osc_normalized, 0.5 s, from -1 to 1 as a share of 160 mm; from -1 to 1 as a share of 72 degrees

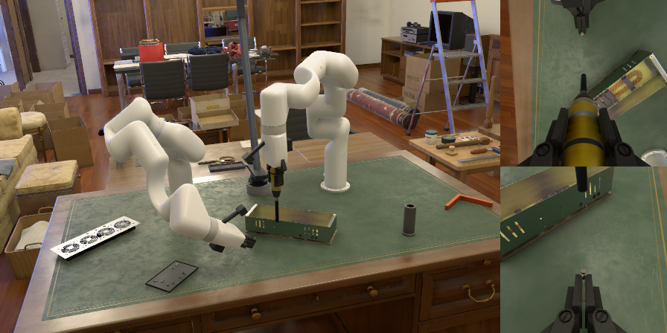R 515 -167 68, -25 80 -55, 97 25 -7, 2. L 489 -59 270, 0 0 -100, -98 -20 0, 33. Camera 1867 -447 856, -91 20 -36, 24 97 -5

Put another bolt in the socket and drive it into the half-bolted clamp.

[-0.045, 0.438, 0.020, 0.180, 0.000, 0.012, 0.95, 0.042, -0.014, -0.045, 0.000, 0.003, -0.004, 1.00]
